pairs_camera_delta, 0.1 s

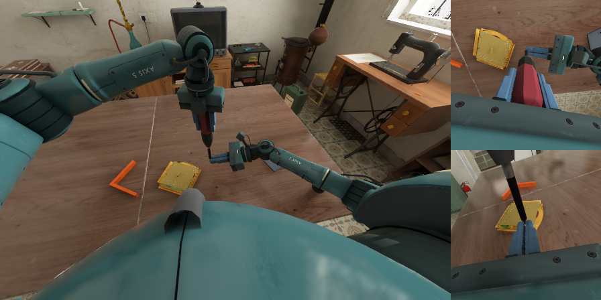R -49 40 602, -96 19 21, -2 -77 64, 2. L -60 -72 461, 0 63 77, 99 11 -9, 33. Base. Camera 582, 0 -63 -77

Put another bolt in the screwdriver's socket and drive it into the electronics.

R: position x=+0 y=-2 z=-2 rotation rx=+0.0 ry=-0.3 rz=+0.2 grip=-2 | L: position x=+0 y=+0 z=+0 rotation rx=+0.1 ry=+0.0 rz=+0.0 grip=-33 | base forward=+0 left=+0 turn_left=+0.0
